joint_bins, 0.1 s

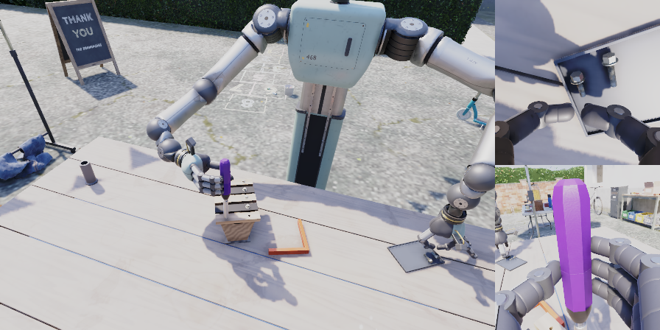R joints 33 36 -18 63 -67 38 104, 646 -187 270, 34 94 2, 94 -34 2, 21, tips 0 -21 145, 23 18 146, 0 18 146, -23 17 146. L joints 68 65 -102 86 -60 -11 -150, 449 479 24, -1 8 -100, 16 -98 -8, 5, tips 0 12 129, 23 -102 129, 0 -10 130, -23 -102 129. Torso joints 805. Base. Camera 1213 66 807, -75 -24 -61, -33 94 3

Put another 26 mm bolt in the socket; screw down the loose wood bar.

127 128 128 129 128 128 128 13 128 128 128 128 127 127 128 128 128 128 128 128 128 128 128 128 128 128 128 10 128 128 128 128 128 128 128 128 128 128 128 128 128 128 128 128
